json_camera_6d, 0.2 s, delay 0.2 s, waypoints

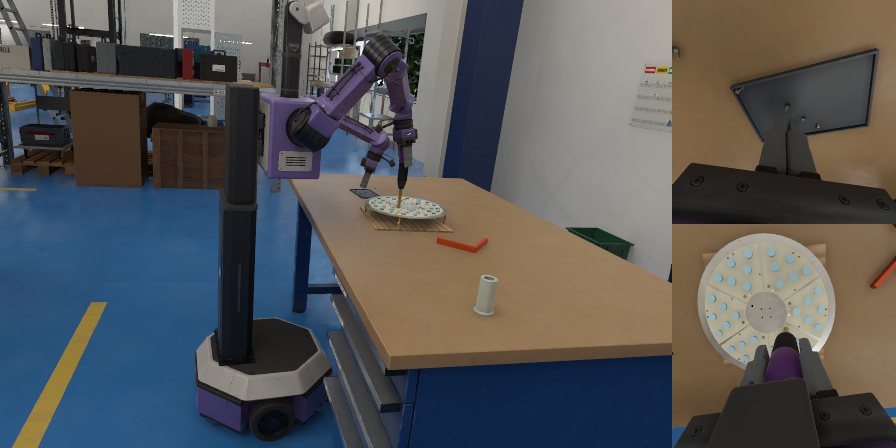R 249 -220 1793, 11 94 33, 26 30 -92, 36. L 124 -176 2254, -33 90 30, -10 28 -95, 6. Base. Camera 523, 8 -95 -29
{"right": {"position": [0.249, -0.220, 1.793], "rotation": [0.960, -0.189, 0.206, 0.256, 0.297, -0.920], "gripper": 0.036}, "left": {"position": [0.124, -0.176, 2.254], "rotation": [0.938, 0.347, -0.001, -0.105, 0.279, -0.954], "gripper": 0.006}, "base": [0.000, 0.000, 0.000]}

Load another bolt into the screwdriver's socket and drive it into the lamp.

{"right": {"position": [0.248, -0.221, 1.793], "rotation": [0.961, -0.188, 0.201, 0.251, 0.296, -0.922], "gripper": 0.000}, "left": {"position": [0.123, -0.169, 2.257], "rotation": [0.933, 0.359, -0.040, -0.147, 0.277, -0.949], "gripper": 0.008}, "base": [0.000, 0.000, 0.001]}
